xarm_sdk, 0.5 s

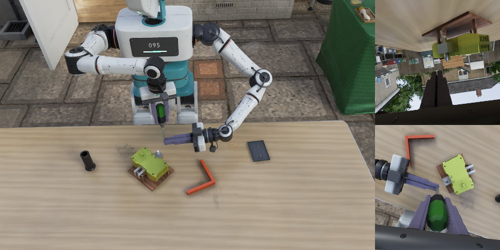R 430 31 264, 0 0 -100, 23 -97 0, 32. L 431 42 122, 3 -99 -13, 100 3 0, 2. Base. Camera 1278 155 1173, -67 -2 -75, 1 100 -3
right.set_servo_cartesian([430.1, 31.5, 264.5, -179.8, 0.1, 13.4])
right.set_gripper_position(214)
left.set_servo_cartesian([430.8, 41.7, 121.9, -179.8, 82.3, 92.1])
left.set_gripper_position(11)
base.move(0.0, 0.0, 0.0)

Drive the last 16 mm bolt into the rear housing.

right.set_servo_cartesian([430.4, 29.8, 264.8, -179.7, 0.0, 36.5])
right.set_gripper_position(2)
left.set_servo_cartesian([430.6, 41.7, 122.9, -179.8, 82.6, 92.1])
left.set_gripper_position(0)
base.move(0.1, 0.1, 0.0)
